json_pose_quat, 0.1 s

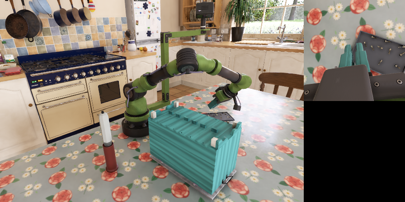R 187 354 88, -66 -1 -75, 5 100 -6, 10. Camera 718 -415 500, -75 53 -39, 59 80 -5
{"arm": {"position": [0.187, 0.354, 0.088], "rotation": [0.350, -0.036, -0.936, 0.021], "gripper": 0.010}}

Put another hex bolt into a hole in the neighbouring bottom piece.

{"arm": {"position": [0.184, 0.360, 0.061], "rotation": [0.342, -0.010, -0.940, -0.001]}}
